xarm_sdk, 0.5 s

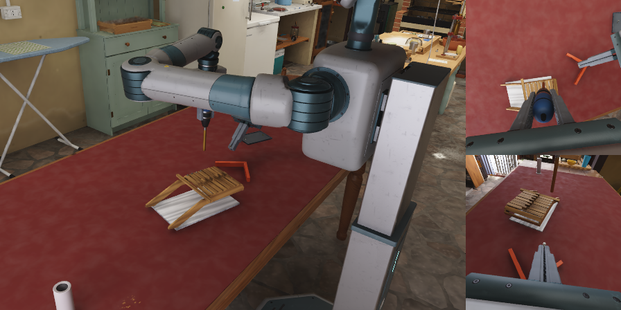R 533 -180 866, -1 75 -66, 100 0 -1, 2. L 536 4 1058, 1 0 -100, -28 -96 0, 36. Camera -262 1065 1594, 48 -75 -46, -82 -56 6
right.set_servo_cartesian([532.6, -179.9, 865.7, -179.1, -48.7, 89.3])
right.set_gripper_position(11)
left.set_servo_cartesian([535.9, 3.5, 1057.5, -179.8, -0.7, -16.1])
left.set_gripper_position(238)

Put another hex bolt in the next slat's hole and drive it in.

right.set_servo_cartesian([522.3, -48.7, 887.8, -179.2, -71.0, 81.4])
right.set_gripper_position(0)
left.set_servo_cartesian([535.2, 3.4, 1058.9, -179.8, -0.7, -16.1])
left.set_gripper_position(1)
